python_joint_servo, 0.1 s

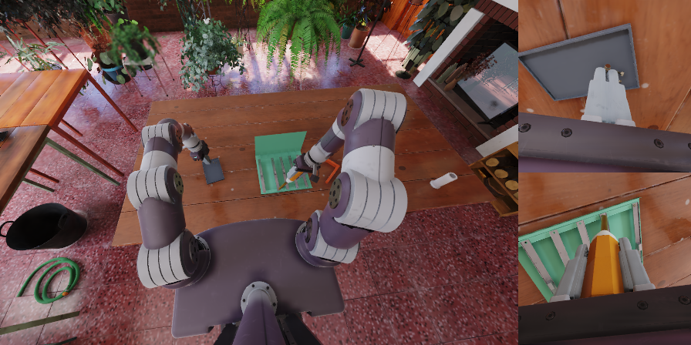R joints 20 12 50 98 41 35 -56, 363 -207 907, 1 39 -92, 1 92 39, 34. L joints 7 63 21 54 16 47 -121, 556 206 807, -5 -20 -98, 97 -23 -1, 2. Torso joints 731. Base. Camera 10 -8 1590, 49 -6 -87, -12 -99 0
right.servo_j([0.343, 0.206, 0.864, 1.713, 0.711, 0.606, -0.975])
right.gripper.move(0.034)
left.servo_j([0.123, 1.105, 0.365, 0.945, 0.271, 0.823, -2.120])
left.gripper.move(0.002)
torso.move(0.731)
base.move(0.000, 0.000, 0.000)

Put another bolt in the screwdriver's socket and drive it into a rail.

right.servo_j([0.345, 0.204, 0.864, 1.715, 0.711, 0.608, -0.975])
right.gripper.move(0.025)
left.servo_j([0.116, 1.026, 0.405, 1.032, 0.298, 0.769, -1.930])
left.gripper.move(0.000)
